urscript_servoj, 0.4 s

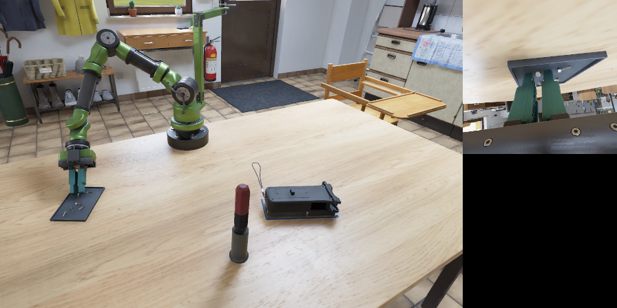R joints -9 -55 -131 113 -136 -19 68, -173 -435 21, 37 -67 -64, 88 48 0, 12. Camera 453 -982 584, -22 83 -52, 96 28 3
servoj([-0.1610, -0.9630, -2.2824, 1.9704, -2.3712, -0.3385, 1.1799])
rq_move(222)

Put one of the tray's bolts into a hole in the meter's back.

rq_move(255)
